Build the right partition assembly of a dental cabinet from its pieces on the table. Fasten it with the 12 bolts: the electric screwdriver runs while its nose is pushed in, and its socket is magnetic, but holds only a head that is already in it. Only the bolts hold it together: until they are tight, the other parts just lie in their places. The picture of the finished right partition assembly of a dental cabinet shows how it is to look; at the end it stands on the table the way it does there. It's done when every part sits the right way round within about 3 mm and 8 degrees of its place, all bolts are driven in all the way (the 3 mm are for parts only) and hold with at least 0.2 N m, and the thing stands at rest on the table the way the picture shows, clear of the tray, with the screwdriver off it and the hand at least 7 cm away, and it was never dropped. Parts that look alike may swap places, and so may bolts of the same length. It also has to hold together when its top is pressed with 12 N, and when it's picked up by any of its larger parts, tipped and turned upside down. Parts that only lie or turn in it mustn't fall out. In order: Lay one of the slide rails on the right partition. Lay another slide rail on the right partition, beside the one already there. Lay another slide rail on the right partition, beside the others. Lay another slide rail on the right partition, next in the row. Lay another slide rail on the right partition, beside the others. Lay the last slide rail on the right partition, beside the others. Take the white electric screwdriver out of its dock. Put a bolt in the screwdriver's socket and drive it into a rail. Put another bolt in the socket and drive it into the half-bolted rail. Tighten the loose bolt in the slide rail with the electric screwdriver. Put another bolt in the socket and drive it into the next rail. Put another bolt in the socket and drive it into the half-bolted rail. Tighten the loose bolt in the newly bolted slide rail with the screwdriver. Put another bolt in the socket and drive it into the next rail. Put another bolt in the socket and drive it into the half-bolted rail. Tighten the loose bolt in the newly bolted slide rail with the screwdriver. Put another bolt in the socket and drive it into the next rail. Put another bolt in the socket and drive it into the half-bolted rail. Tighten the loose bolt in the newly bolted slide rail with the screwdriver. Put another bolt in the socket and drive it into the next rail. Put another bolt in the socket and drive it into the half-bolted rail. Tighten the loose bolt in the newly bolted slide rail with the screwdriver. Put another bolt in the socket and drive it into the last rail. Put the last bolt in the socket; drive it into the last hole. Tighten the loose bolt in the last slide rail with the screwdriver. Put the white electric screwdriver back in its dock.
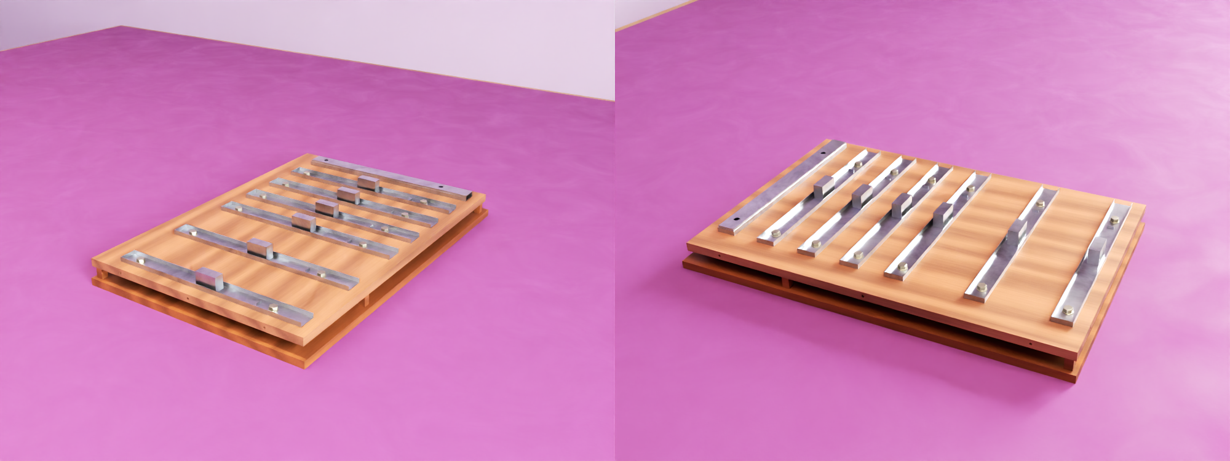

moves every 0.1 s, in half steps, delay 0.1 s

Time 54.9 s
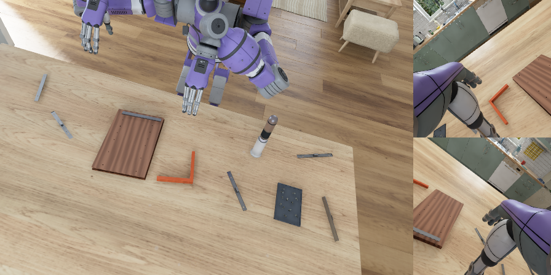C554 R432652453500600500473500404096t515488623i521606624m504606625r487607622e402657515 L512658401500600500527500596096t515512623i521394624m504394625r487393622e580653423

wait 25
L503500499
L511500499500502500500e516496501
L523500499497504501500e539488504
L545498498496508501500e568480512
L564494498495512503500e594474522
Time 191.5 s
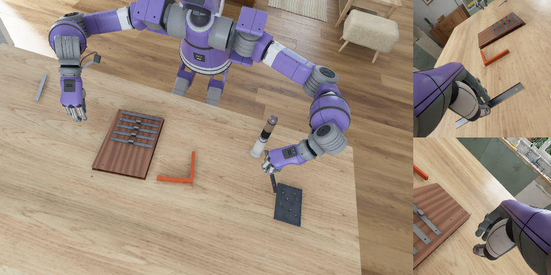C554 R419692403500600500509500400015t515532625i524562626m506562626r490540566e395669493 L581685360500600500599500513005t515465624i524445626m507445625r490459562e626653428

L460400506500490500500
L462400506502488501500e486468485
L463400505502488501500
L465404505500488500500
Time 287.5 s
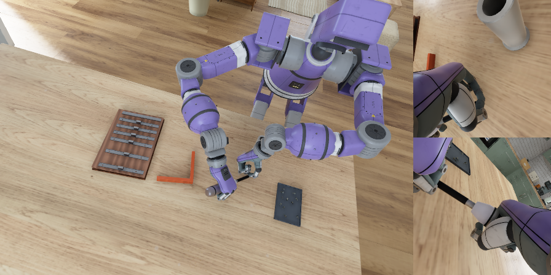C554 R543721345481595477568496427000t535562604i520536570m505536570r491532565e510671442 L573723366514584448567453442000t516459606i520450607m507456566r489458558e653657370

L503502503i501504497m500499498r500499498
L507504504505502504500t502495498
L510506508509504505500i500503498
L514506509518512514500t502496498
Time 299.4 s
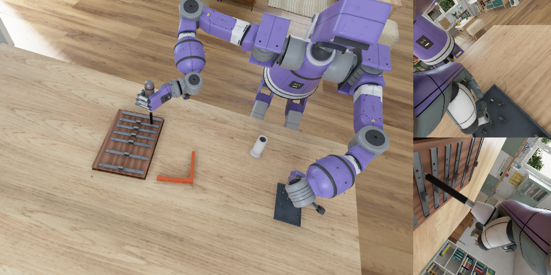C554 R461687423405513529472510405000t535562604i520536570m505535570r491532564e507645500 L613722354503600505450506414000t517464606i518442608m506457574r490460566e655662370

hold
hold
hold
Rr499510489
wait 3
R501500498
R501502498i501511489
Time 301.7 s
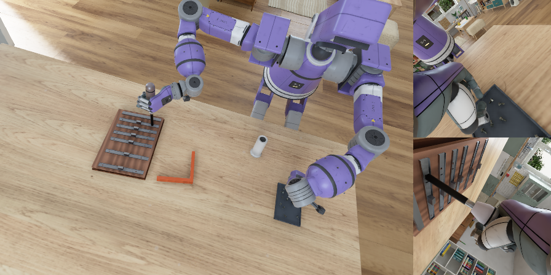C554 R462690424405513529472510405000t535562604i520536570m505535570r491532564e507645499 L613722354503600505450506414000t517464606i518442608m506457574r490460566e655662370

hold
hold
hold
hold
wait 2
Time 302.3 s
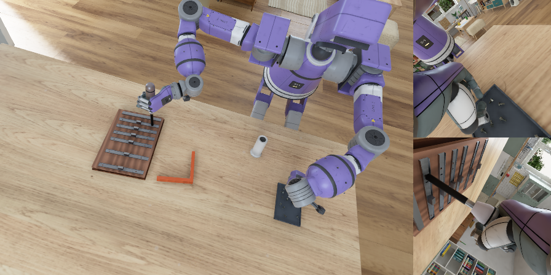C554 R462689423405513529472510405000t535562604i520536570m505536570r491532565e507645499 L613722354503600505450506414000t517464606i518442608m506457574r490460566e655662370

hold
hold
hold
hold
hold
hold
Rr500510489
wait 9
Ri501511489
hold
hold
Rr499509488
hold
hold
hold
hold
R502500501
R500502500
R497504501
R497506501
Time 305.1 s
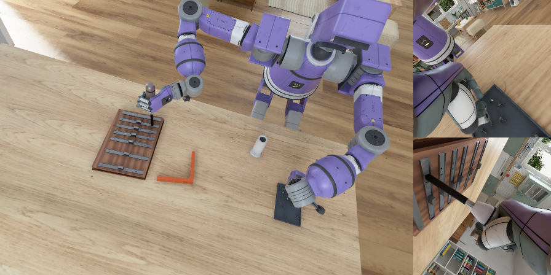C554 R462690424405513529472510405000t535562604i520536570m505535570r491532565e507645499 L613722354503600505450506414000t517464606i518442608m506457574r490460566e655662370

R499508502
R499510502
R499510502
hold
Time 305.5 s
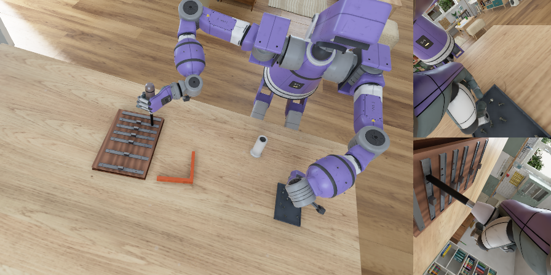C554 R462690424405514529472510404000t535562604i519536570m505535570r491532565e507645499 L613722354503600505450506414000t517464606i518442608m506457574r490460566e655662370

hold
Ri502511488
hold
hold
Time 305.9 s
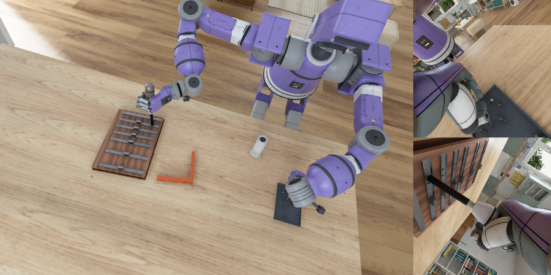C554 R461691424405515529472510404000t535562604i520536570m505535570r491532564e507645499 L613722355503600505450506414000t517464606i518442608m506457574r490460566e655662370

hold
hold
hold
hold
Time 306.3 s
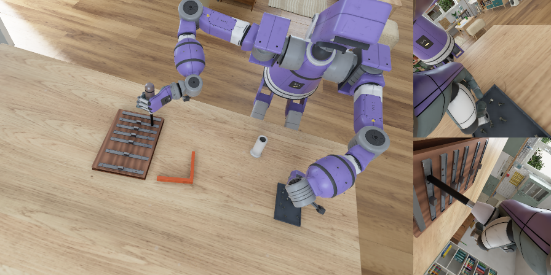C554 R461691424405515529472510404000t535562604i520536570m505535570r491532564e507645499 L613722354503600505450506414000t517464606i518442608m506457574r490460566e655662370

hold
hold
hold
hold
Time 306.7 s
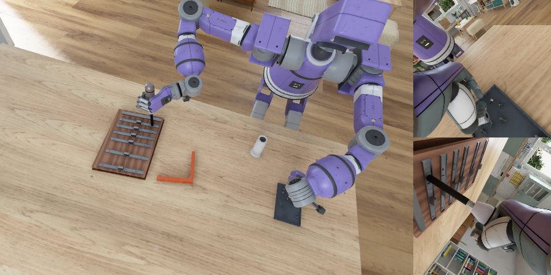C554 R461691424405515529472510404000t535562604i520536570m505535570r491532564e507645499 L613722354503600505450506414000t517464606i518442608m506457574r490460566e655662370

Rr499510489
hold
hold
R499504497502496501500
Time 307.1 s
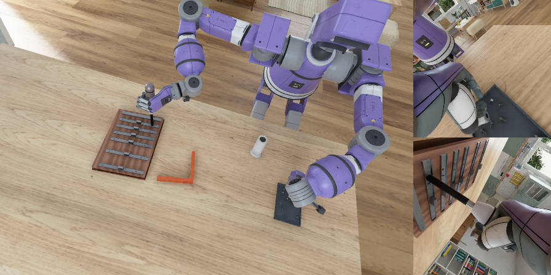C554 R461691424405515529472510404000t535562604i520536570m505535570r491532565e507645499 L613722354503600505450506414000t517464606i518442608m506457574r490460566e655662370

R499502497502494501500
R500500500499494502500
R500500500499494502500
hold
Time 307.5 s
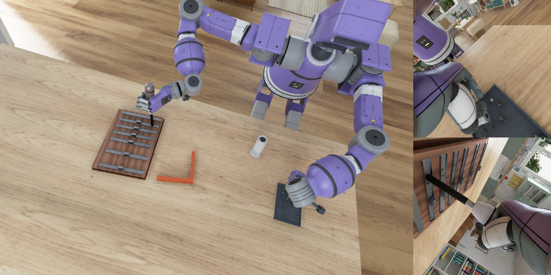C554 R461690423404514525476509403000t535562604i520536570m505535570r491532565e508644500 L613722354503600505450506414000t517464606i518442608m506457574r490460566e655662370

hold
R500496500
R501492498
R501484498
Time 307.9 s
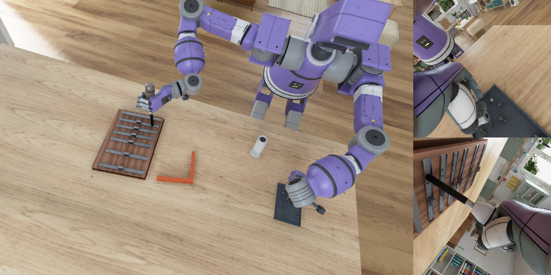C554 R461690423404514525477510403000t535562604i520536570m505535570r491532565e508644500 L613722354503600505450506414000t517464606i518442608m506457574r490460566e655662370

R503482499
R502488501i501511489
hold
hold
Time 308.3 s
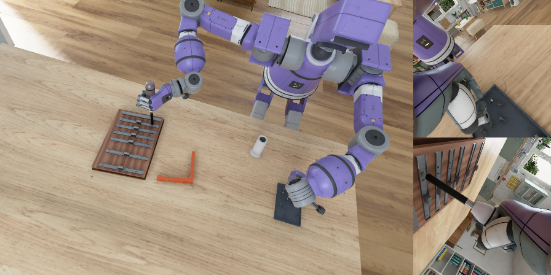C554 R461688423404513525477510403000t535562604i520536570m505535570r491532565e508643501 L613722354503600505450506414000t517464606i518442608m506457574r490460566e655662370

hold
hold
hold
Rr500509488
hold
hold
hold
Ri502511488
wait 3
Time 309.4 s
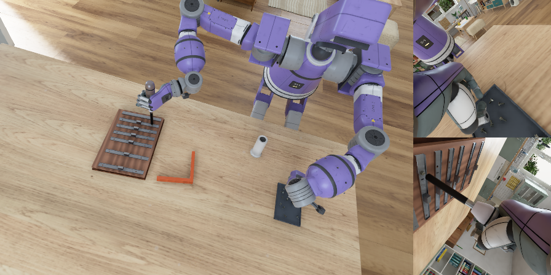C554 R461688423404513525477510403000t535562604i520536570m505535570r491532564e508644501 L613722354503600505450506414000t517464606i518442608m506457574r490460566e655662370

hold
hold
hold
hold
hold
hold
Rr499510488
hold
hold
hold
hold
hold
hold
hold
hold
hold
hold
hold
hold
Ri501511488
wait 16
Ri502511488
hold
Rr499509489
L501500498
L504502495
L506506494501502498500
L507506492503504499500
L506504494
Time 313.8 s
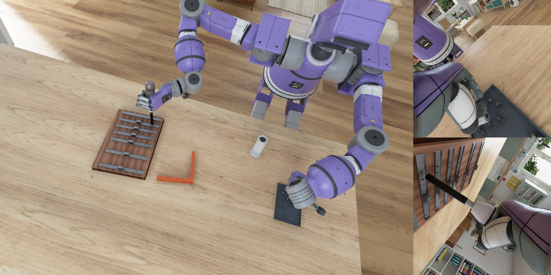C554 R461688423404513525477510403000t535562604i520536570m505535570r491532565e508644501 L614723353503600506449507414000t517464606i518442608m506457574r490460566e654663371

L507504492
L507506492501502498500
L507506492
L507506492501504498500
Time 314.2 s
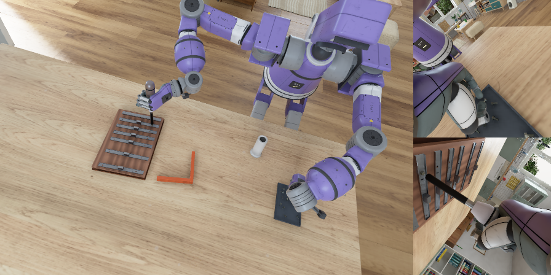C554 R461688423404513525477510403000t535562604i520536570m505535570r491532565e508644501 L615724352504600507448508415000t517464606i518442608m506457574r490460566e653663371

L507504492
L506506494502502501500
L506506494502502501500
L505506491501502498500e489494503
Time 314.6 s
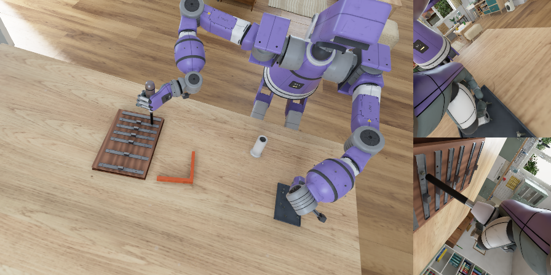C554 R461688423404513525477510403000t535562604i520536570m505535570r491532565e508644501 L617725350504600508446509416000t517464606i518442608m506457574r490460566e652664371

L505506491501502498500
L504506493500502500500
L504506495502502501500
L503506497
